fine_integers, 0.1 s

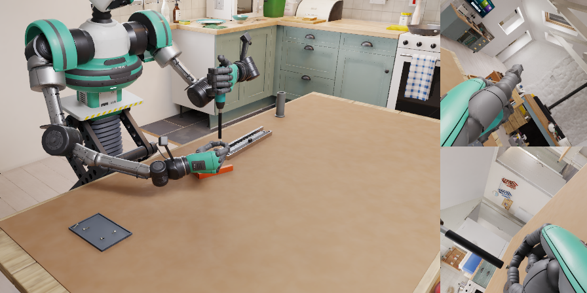R 560 54 143, -18 97 17, 98 17 5, 0, tips 18 40 107, 19 52 108, 7 45 63, -10 43 56, -22 42 51. L 527 -7 371, -49 -87 4, -87 49 -2, 0, tips 65 -96 79, 22 -46 81, 5 -44 82, -12 -37 78, -29 -51 78. Base. Camera 1334 -843 658, -60 69 -41, 75 66 1
56044,5376,14255,-9366,-11802,-11825,0,1784,3987,10697,1925,5167,10831,686,4497,6294,-1015,4342,5627,-2183,4197,5119,52708,-676,37057,7880,-13814,8573,0,6482,-9556,7931,2153,-4611,8148,487,-4386,8154,-1154,-3722,7821,-2935,-5061,7761,0,0,0

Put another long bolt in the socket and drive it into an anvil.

55929,5192,14213,-9728,-11616,-12240,0,1886,5481,9888,2321,3462,9234,683,4498,6286,-1030,4359,5595,-2145,4199,5121,53181,-912,37104,8754,-13552,9447,0,6444,-9553,7968,2168,-4675,7920,493,-4429,7845,-1173,-3791,7454,-2932,-5036,7706,0,0,0
